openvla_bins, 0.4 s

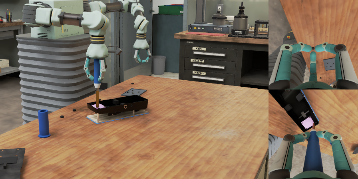R -157 -51 1659, -2 96 27, -49 22 -84, 23, tips 0 -18 145, 17 8 146, -18 11 146. L 42 -166 2401, -1 97 26, 99 4 -12, 12, tips 0 14 133, 12 -7 133, -12 -7 133. Base. Camera 576, 0 -97 -26

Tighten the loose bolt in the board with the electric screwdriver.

125 128 127 128 128 128 14 129 128 129 128 128 128 128 128 128 128 128 128 128 128 128 21 128 128 128 128 128 128 128 128 128 128 128 128
